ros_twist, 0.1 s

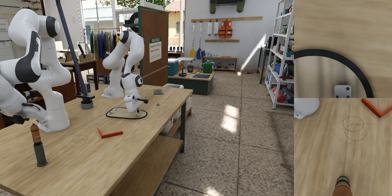R 315 -692 240, -10 57 -82, 98 18 0, 56. L 490 -23 46, 26 3 -97, 12 -99 0, 21. Camera 1134 -1221 605, -40 86 -32, 91 42 -2

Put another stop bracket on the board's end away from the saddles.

right_twist: {linear: {x: -0.001, y: -0.001, z: 0.000}, angular: {x: 0.00, y: 0.00, z: 0.00}}
right_gripper: {position: 0.056}
left_twist: {linear: {x: 0.005, y: 0.006, z: -0.021}, angular: {x: 0.00, y: 0.00, z: 0.00}}
left_gripper: {position: 0.018}
